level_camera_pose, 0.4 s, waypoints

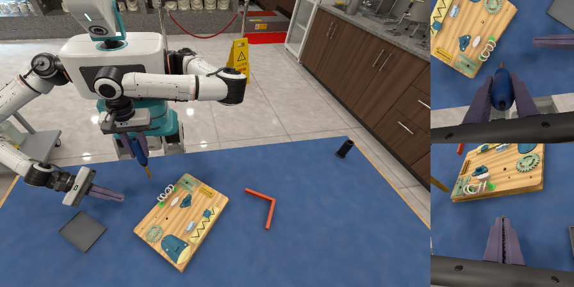R -353 704 354, 77 64 3, -42 54 -73, 2. L -241 504 416, 1 100 0, -99 1 -16, 32. Base. Camera 768, 2 73 68, 100 -2 0
R412676339577564503458554427002 L440626354501600500401501484032 B500500500

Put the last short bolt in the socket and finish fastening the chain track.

R423674344589545504484539409000 L440626354501600500401501484023
